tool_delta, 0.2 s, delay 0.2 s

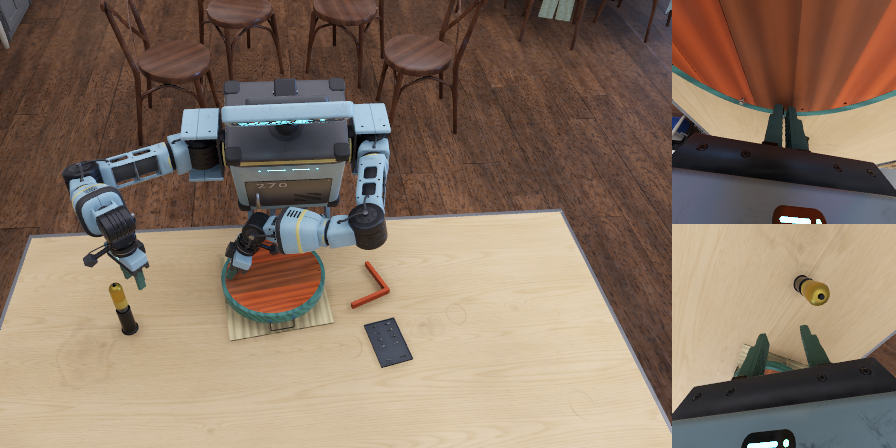R -492 1248 1009, 0 100 1, -77 0 64, 44. L -277 1400 1159, -44 90 -4, 1 -4 -100, 6. Base. Camera 1495, 2 71 70, 100 -3 0

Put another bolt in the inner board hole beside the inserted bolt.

R500500500 L499497501500500500494 B500500500
